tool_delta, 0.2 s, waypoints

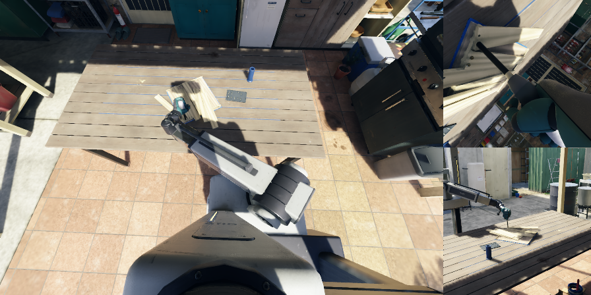R -188 732 577, 74 16 66, -68 25 69, 0, tips 36 65 102, 19 31 74, 6 28 74, -8 26 69, -21 27 68. Base. Camera 884, 0 93 36, 100 0 0

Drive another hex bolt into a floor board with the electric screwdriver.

R501502502497494498500t497503498i501499497m500500500r500503486l505502485 B500500500
